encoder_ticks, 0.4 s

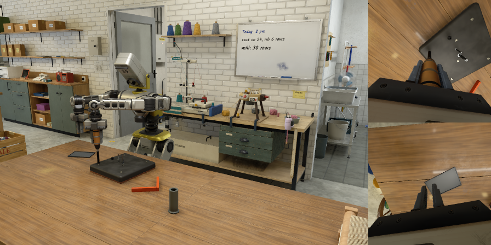R joints 76 61 -69 121 -92 100 -131, 372 -241 142, 0 0 -100, -17 98 0, 14. L joints 99 22 -94 67 98 -92 79, 546 122 179, 0 0 -100, -55 83 0, 35. Torso joints 338. Base. Camera 1606 1366 666, -82 -52 -24, -54 84 0
2908,2739,1259,3426,1004,3191,556,14,3172,2294,974,2813,3164,999,2949,35,338,0,0,2048

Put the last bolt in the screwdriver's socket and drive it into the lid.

2909,2738,1259,3425,1004,3191,555,14,3168,2299,974,2823,3159,1007,2952,25,338,0,0,2048
